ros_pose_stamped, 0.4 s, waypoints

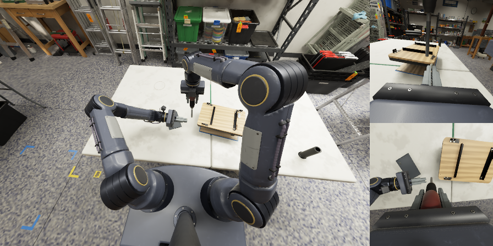R 496 11 294, 1 -3 -100, -1 -100 3, 35. L 482 46 116, 0 -99 -10, -100 0 0, 2. Base. Camera 42 8 800, 52 5 -85, 10 -100 0
right_pose: {position: {x: 0.4964, y: 0.0112, z: 0.2938}, orientation: {x: 1.000, y: -0.004, z: 0.005, w: 0.017}}
right_gripper: {position: 0.0346}
left_pose: {position: {x: 0.4825, y: 0.0458, z: 0.1157}, orientation: {x: 0.525, y: -0.527, z: 0.472, w: 0.474}}
left_gripper: {position: 0.0016}
base: {forward: 0.0000, left: 0.0000, turn_left: 0.000}

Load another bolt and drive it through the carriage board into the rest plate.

right_pose: {position: {x: 0.4895, y: 0.0407, z: 0.2978}, orientation: {x: 1.000, y: -0.003, z: 0.002, w: -0.002}}
right_gripper: {position: 0.0003}
left_pose: {position: {x: 0.4825, y: 0.0461, z: 0.1155}, orientation: {x: 0.523, y: -0.532, z: 0.469, w: 0.472}}
left_gripper: {position: 0.0000}
base: {forward: 0.0000, left: 0.0008, turn_left: 0.000}
